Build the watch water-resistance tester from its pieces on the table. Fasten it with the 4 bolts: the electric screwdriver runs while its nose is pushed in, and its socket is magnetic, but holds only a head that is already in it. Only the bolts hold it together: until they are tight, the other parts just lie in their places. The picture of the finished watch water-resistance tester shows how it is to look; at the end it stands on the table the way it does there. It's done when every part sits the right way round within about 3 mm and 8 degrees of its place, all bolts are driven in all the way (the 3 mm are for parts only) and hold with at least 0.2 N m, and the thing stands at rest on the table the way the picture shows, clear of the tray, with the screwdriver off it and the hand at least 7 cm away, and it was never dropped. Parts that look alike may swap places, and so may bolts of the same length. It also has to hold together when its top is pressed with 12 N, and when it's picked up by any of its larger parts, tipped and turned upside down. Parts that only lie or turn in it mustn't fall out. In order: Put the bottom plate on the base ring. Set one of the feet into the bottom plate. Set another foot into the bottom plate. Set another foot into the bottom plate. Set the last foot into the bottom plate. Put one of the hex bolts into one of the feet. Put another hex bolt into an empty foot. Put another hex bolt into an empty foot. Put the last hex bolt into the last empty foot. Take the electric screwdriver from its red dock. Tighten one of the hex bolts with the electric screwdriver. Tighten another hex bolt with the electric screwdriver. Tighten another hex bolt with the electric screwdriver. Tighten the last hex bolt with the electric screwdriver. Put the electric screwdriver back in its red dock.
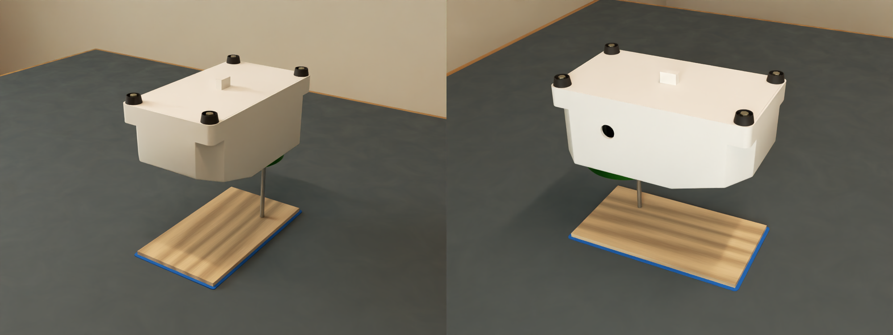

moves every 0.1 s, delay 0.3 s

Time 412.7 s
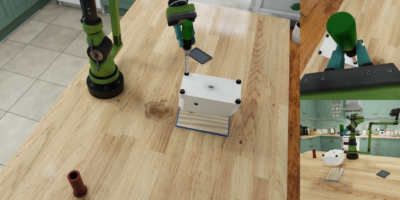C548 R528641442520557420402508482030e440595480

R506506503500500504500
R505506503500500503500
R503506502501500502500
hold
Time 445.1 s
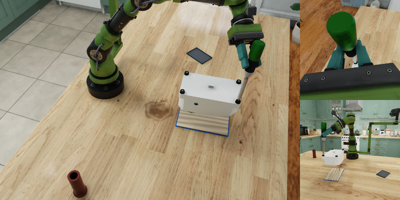C548 R575639411513550414402494482030e489610466

R499504501
R500505500
R500506500
R500506500
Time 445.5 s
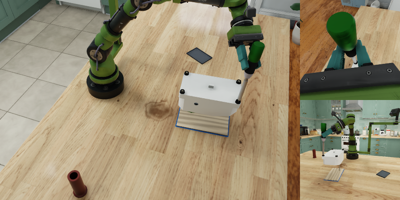C548 R575640410513549414402495482030e489610466

R500506500
hold
R500505500
R500505499
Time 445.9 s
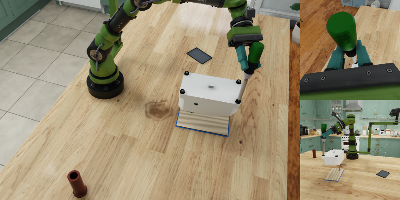C548 R574641410513549414402494482030e489610466

R499505497502500499500
R498506495504500498500
R498506494505500498500
R498506494504500498500
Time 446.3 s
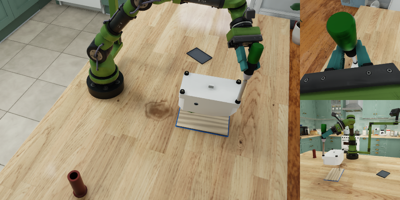C548 R574642410513550414402495482030e489610466

R497506494504500498500
R498506495504500498500
R499507496
R500507499
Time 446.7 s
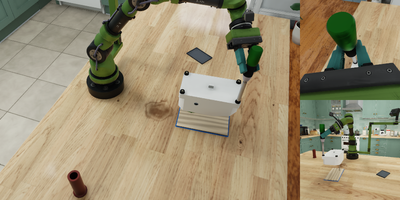C548 R573642408515555418402499481030e487609464

hold
R500507499
hold
hold
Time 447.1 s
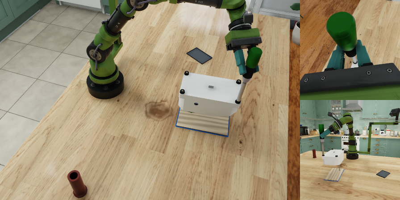C548 R573642407516556419402500481030e486609464

R501507499
R501507499
R500507499
R500507499
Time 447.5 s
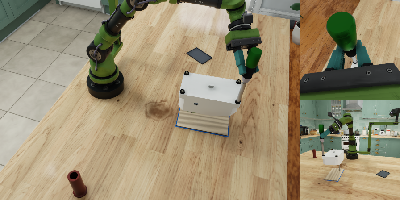C548 R573642407515556419402500481030e486609464

hold
hold
R500507499
hold
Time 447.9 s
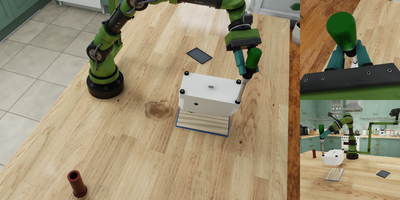C548 R573643407516556419402500481030e486609464

hold
R501507499
hold
hold
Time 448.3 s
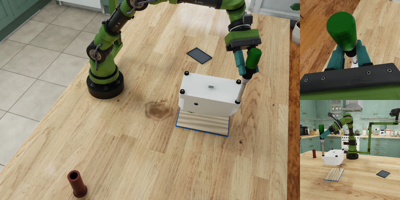C548 R573643407516556419402500481030e486609464

hold
hold
R500506499
hold
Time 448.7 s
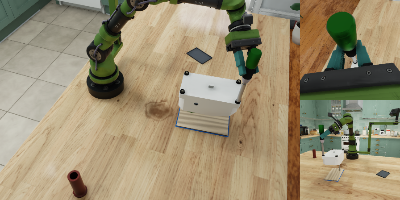C548 R573643407515556419402500481030e487609464

R500506499
hold
R500507499
hold
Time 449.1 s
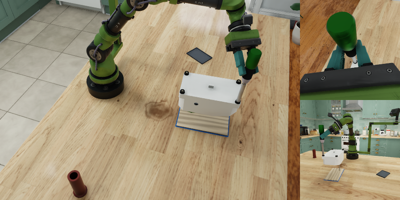C548 R573643407516556419402500481030e486609464

hold
hold
hold
hold
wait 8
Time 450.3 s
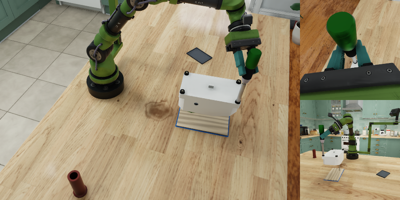C548 R573643407515556419402500481030e486609464

hold
hold
hold
hold
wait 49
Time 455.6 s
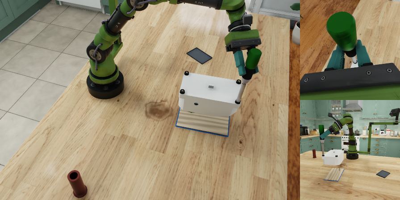C548 R573643407515556419402500481030e486609464

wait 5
R500504499
R500497499
R500489498
R499484498
R490477495499502500500
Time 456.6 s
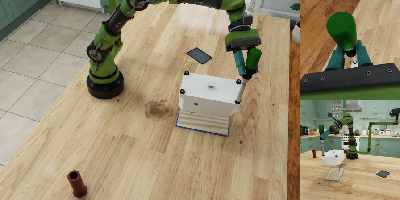C548 R573642407515556419402500481030e486609464

R477479490500505500500
R464483482500508500500
R456491476500510500500
R452499475499511500500
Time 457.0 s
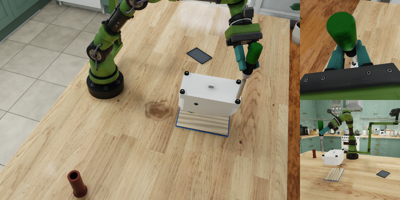C548 R568635404512557418401500485030e484608464

R451503477500512500500
R451505478500513500500
R452505477500513500500
R452506477500513500500
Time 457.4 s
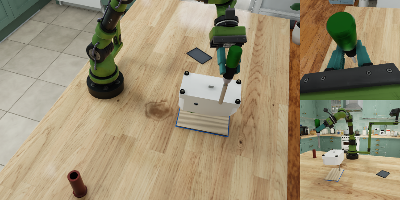C548 R548634394499556417400500501030e474602464

R451506478500514500500
R451506479500514501500
R451506479500514501500
R450506480500514500500
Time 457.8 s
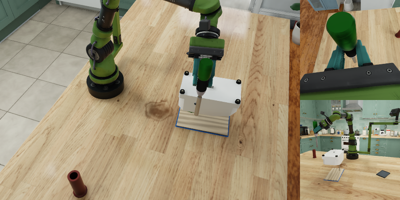C548 R527636384483556419402500520030e467600464

R449504480500514500500
R449502481500514500500
R450503483500514500500
R451503484499514500500
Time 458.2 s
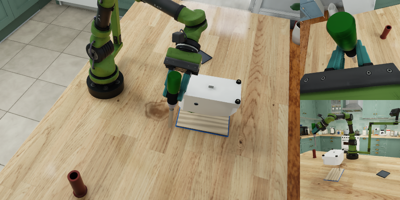C548 R506639374467557425408500540030e462599464

R450502484499514501500
R450501483500514501500
R450502482500514500500
R451501482500513500500
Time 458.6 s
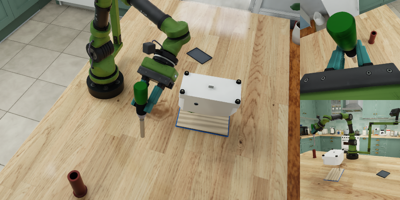C548 R484640367452556433419500559030e460598462

R451499484500512500500
R451499484500512500500
R450501483499512500500
R451506483500511501500e496505482
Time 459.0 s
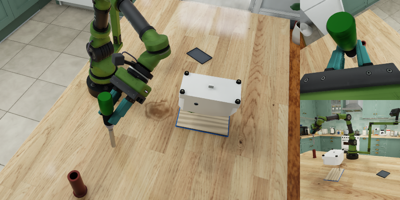C548 R463641359439557444432500573030e459599458

R452511483500510500500
R462523486500508500500
R478537492499505500500
R491547497
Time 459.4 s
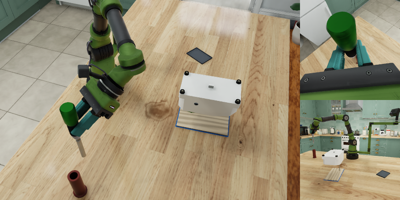C548 R441644351431557455446500584030e458601450

R498550500
R501550500
R502549500
R501544500
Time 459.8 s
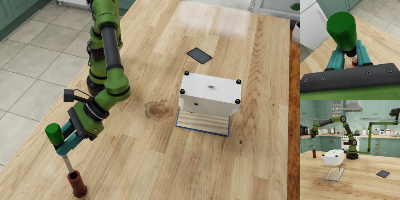C548 R435662348429556458449500586030e459604444

R500537500
R500528500
R500520500
R500512500
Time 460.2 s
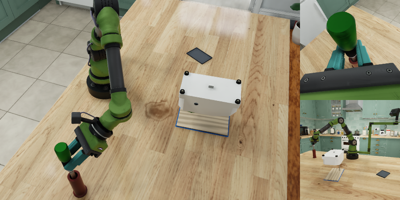C548 R435682348429556458449500586030e463609438

hold
R500500500
hold
hold
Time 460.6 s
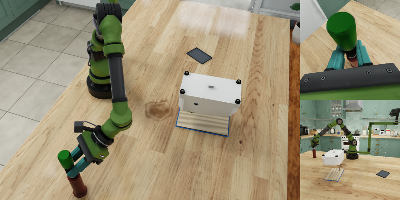C548 R435688348429556458449500586030e464611435

R501499500500500501500
hold
hold
hold
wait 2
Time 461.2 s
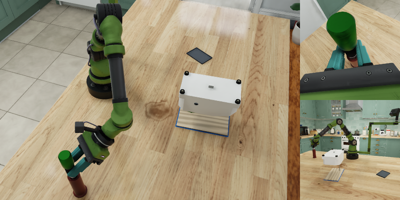C548 R435688348429556458449500586030e465611435

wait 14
R500500500
R500501501
R500503502
R500504502
R499504501
R499505500
R500505500
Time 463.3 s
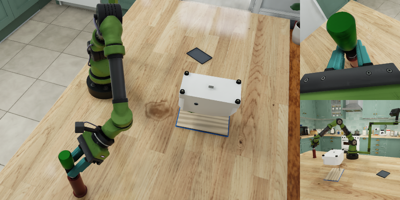C548 R435689349429556458449500586030e465611435

R500504500
hold
R499501501
hold
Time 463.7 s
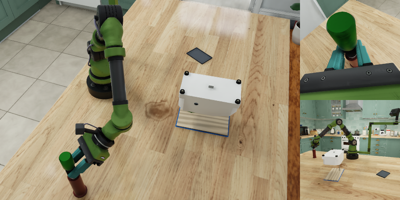C548 R435691349429556458449500586030e465612434

hold
hold
R499501501501500500526
hold
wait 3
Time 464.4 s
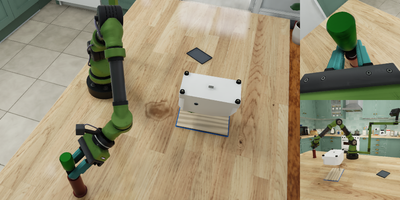C548 R435691349429556458449500586036e465612434

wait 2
R506496503
R513490507
R518481510
R520473511
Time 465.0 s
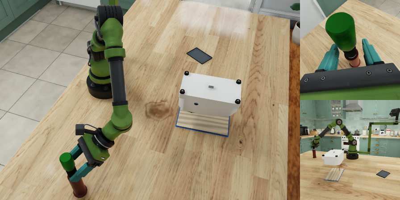C548 R435691349429556458449500586056e465612434

R513472507
R503474501
R497480498
R496485497
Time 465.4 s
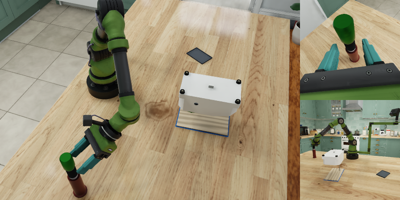C548 R443682353429556458449500586056e465607441

R497492498
hold
hold
hold
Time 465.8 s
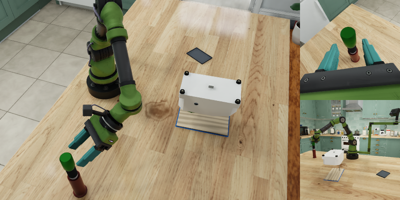C548 R442674353429556458449500586056e464606443

hold
hold
hold
hold
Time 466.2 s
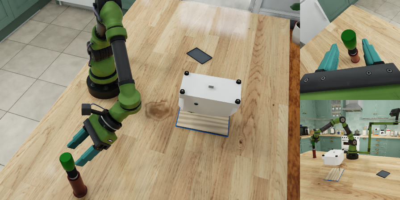C548 R442674352429556458449500586056e464606443

hold
hold
hold
hold
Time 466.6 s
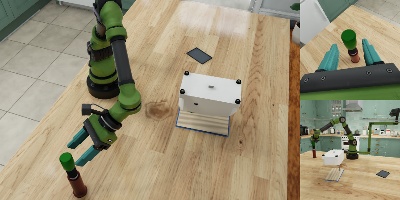C548 R442674352429556458449500586056e464606443

done
